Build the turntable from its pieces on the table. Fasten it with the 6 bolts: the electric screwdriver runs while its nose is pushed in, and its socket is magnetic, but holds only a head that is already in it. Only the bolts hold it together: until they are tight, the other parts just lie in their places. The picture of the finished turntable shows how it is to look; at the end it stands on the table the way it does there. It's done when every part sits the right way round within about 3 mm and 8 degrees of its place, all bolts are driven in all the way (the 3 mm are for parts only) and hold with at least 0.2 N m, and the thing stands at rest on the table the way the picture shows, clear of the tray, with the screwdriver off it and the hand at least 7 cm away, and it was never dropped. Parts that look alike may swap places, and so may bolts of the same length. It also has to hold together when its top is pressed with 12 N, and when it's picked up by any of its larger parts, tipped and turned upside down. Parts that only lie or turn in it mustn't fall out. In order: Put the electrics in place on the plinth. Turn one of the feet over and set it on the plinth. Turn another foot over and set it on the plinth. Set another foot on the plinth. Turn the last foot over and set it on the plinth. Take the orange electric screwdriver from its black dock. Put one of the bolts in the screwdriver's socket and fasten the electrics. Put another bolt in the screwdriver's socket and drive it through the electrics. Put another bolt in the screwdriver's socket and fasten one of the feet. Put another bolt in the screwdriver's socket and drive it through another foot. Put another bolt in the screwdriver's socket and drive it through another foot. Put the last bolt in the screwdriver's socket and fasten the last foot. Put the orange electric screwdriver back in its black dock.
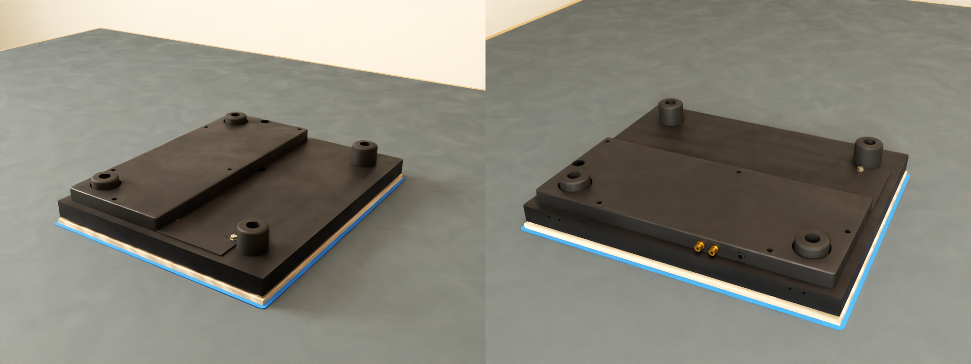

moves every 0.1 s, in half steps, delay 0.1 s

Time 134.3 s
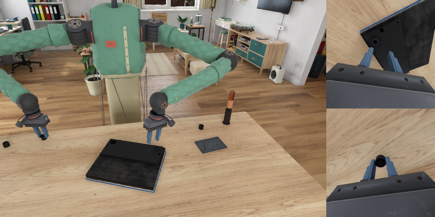C531 R344677472511599502401511508028e243582541 L488667450479597492427479435042e592594540

R596470479512504466500 L473476497492502539500
R598470478511504464500 L474478498494500538500
R601466480512504462500 L472472499492500539500
R595466482513506464500 L473474501492500539500
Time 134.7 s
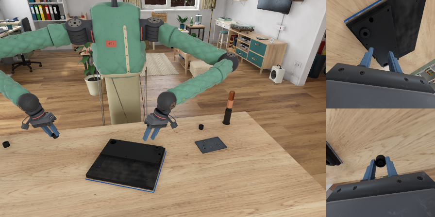C531 R367671466539592511408537513028e248587533 L481661449450586487437454437042e595599547

R595464482511506464500 L475474502494502538500
R596462479511506464500e534530452 L475472502494502538500
R595464480511506464500 L475472500492500539500e498540520
R594464478510506463500 L475472500492500539500
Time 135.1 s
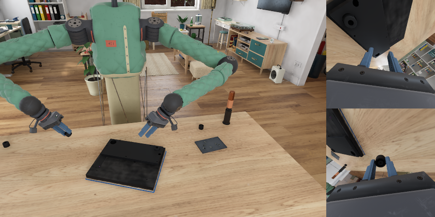C531 R386664462561578516421558521028e254592524 L476656449429568484452436440042e597606554

R595464480510504463500 L475470500494502538500
R593464476511504464500 L475472500494502538504
R593462474513506464500 L477472500492500539500
R593464474513506464500e551556459 L477472500492500539500
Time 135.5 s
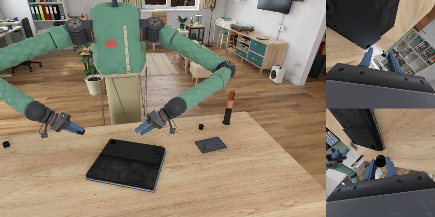C531 R404658457577560520437572528028e262602517 L471652448415549483468424443046e595617559

R592462479510506463500 L477470502494502538500
R593462480510506463500 L475470502494502538500
R592462479511506464500 L477470502492502539500
R594460478511506464500 L479472501494502538500
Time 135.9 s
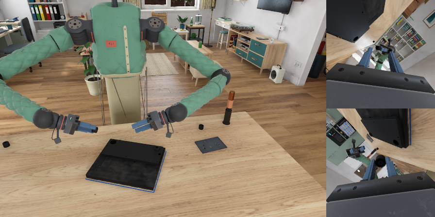C531 R423651452591536521459583537028e273615511 L466646448405524482489416447046e590632563

R591462477511506464500e575582472 L484474501495500534503e458570508
R585464477512506466500 L486478503496500525500
R572468481510504469500 L491484503497500516500
R553474488507504477500 L495490504499502509495
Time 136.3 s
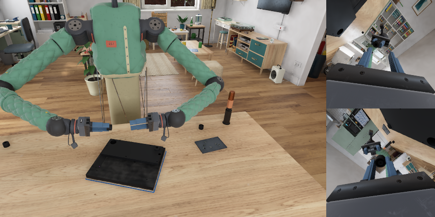C531 R443643446598508519484587546028e286630507 L463642447402502481508414450049e584643566

R534484494505502485500
R518488498502502493500
R507494502
hold
